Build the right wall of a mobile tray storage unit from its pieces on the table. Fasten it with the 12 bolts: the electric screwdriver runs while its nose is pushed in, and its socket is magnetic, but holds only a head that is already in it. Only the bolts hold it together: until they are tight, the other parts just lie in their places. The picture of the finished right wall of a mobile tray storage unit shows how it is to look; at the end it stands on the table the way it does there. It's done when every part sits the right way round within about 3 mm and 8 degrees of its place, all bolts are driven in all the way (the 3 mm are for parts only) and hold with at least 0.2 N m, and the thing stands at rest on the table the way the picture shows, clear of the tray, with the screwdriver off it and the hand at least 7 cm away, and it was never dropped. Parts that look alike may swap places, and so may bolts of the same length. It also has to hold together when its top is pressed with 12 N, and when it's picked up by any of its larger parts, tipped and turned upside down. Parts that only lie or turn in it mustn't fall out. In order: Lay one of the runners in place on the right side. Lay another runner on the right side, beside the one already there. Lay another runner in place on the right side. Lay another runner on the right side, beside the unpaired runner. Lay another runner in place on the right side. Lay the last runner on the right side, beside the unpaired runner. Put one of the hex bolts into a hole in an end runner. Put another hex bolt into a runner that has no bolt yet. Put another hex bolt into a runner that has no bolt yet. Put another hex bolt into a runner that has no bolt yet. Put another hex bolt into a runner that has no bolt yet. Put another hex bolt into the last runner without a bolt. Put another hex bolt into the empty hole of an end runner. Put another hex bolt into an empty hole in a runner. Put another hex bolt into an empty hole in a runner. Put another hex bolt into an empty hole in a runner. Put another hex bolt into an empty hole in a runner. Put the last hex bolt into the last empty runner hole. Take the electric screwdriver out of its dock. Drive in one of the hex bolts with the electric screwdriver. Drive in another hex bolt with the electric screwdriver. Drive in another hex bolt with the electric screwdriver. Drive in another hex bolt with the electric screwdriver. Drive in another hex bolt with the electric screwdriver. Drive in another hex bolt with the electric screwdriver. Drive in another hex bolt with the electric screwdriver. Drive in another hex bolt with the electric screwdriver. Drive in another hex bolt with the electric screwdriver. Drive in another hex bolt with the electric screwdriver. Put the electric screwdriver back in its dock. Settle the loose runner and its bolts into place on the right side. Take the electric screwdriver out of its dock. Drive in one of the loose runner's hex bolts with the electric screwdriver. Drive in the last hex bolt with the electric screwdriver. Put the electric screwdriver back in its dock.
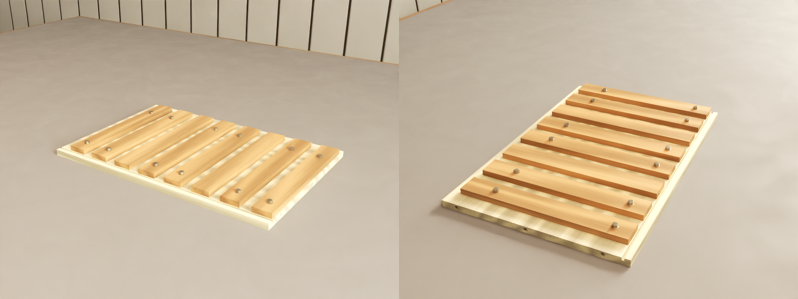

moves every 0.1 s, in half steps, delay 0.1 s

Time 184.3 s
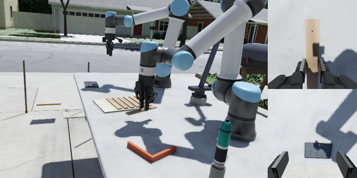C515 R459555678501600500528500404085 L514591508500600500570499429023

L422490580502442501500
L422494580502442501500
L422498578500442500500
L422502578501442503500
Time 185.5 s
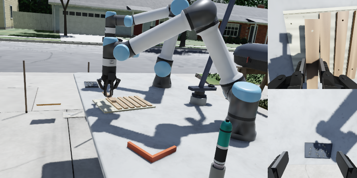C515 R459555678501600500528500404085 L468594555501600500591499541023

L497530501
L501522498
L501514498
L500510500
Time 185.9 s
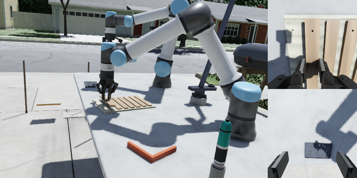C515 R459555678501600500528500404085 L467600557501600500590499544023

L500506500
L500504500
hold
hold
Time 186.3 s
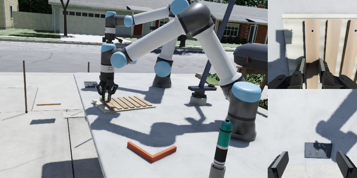C515 R459555678501600500528500404085 L467602557501600500590499544023

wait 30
L501500498
L501502498501500498500
L500506500
L500508500
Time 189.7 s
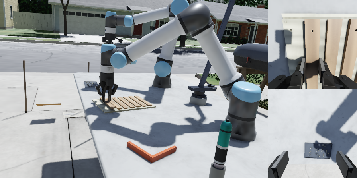C515 R459555678501600500528500404085 L467602556501600501590499544023

L500506500
L500504500
L500504500
L500504500
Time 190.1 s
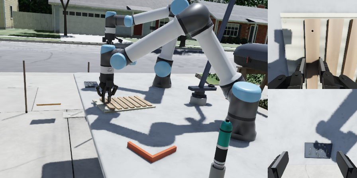C515 R459555678501600500528500404085 L467603556501600501590498544023

L500504500
hold
L500502500
L500502500
hold
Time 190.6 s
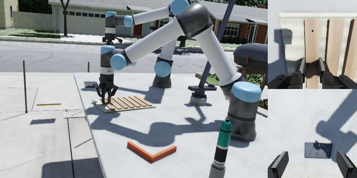C515 R459555678501600500528500404085 L467604556501600501590498544023

hold
hold
L500502500
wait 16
L500500500500500500503
hold
hold
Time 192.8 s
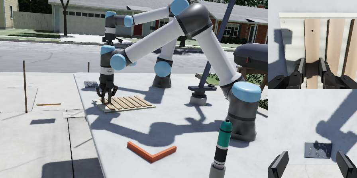C515 R459555678501600500528500404085 L467604556501600501590498544026

hold
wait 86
L500494500
L500474500
L509458492500502500500
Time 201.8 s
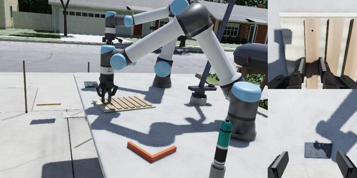C515 R459555678501600500528500404085 L467603556501600501590498544026

L531452470501508498500
L551458447501512498500
L566472433501516496500
L575484425502518494536
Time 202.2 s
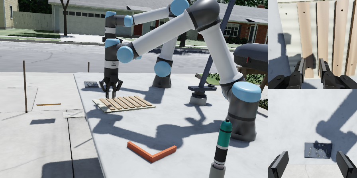C515 R459555678501600500528500404085 L475594548502600501592498538026

L578486422502520494500
L576486421501520496500
L575488423503520497500
L575490423504520495500
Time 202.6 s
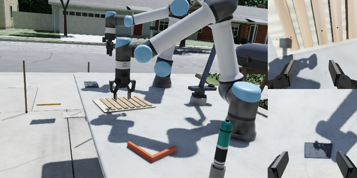C515 R459555678501600500528500404085 L491591532504600503597495524063

L575490423504520495500
L575490423503518497500
L576492421505518497500
L578492420505520497500
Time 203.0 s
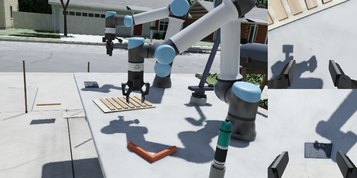C515 R459555678501600500528500404085 L508588515506600506599493509062

L577494424505520497500
L578494422505520497500
L578494422504520499500
L580492423506520500500
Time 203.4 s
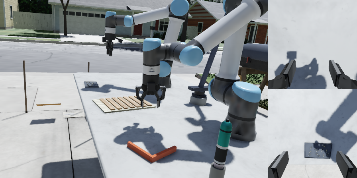C515 R459555678501600500528500404085 L525587498508599510600493494062

L578494422506518500500
L578496420506518500500
L579496418506520502500
L579496418505520504500
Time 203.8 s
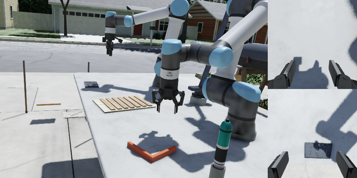C515 R459555678501600500528500404085 L542586482507599515598496479062

L577496418505520504500
L576498420505518504500
L576500420507518504500
L576500421507518504500
